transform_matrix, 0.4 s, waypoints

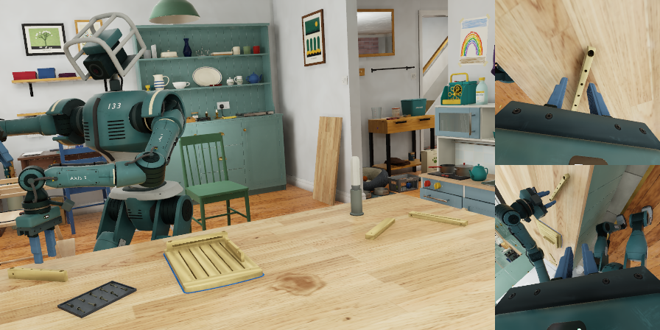R 374 -172 293, 1 64 -76, -28 -73 -62, 18. L 532 109 63, 0 0 -100, 100 10 0, 38. Base. Camera 1344 1057 447, -91 -39 -16, -38 92 -8
right matrix: 0.961 -0.277 0.006 0.374 -0.216 -0.734 0.644 -0.172 -0.174 -0.620 -0.765 0.293; gripper: 0.018
left matrix: -0.098 0.995 -0.004 0.532 0.995 0.098 0.001 0.109 0.002 -0.004 -1.000 0.063; gripper: 0.038
base: 0.000 0.000 0.000

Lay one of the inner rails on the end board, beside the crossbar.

right matrix: 0.961 -0.278 0.006 0.375 -0.216 -0.734 0.644 -0.173 -0.175 -0.620 -0.765 0.293
left matrix: -0.099 0.995 -0.002 0.543 0.995 0.099 0.000 0.111 0.000 -0.002 -1.000 0.019
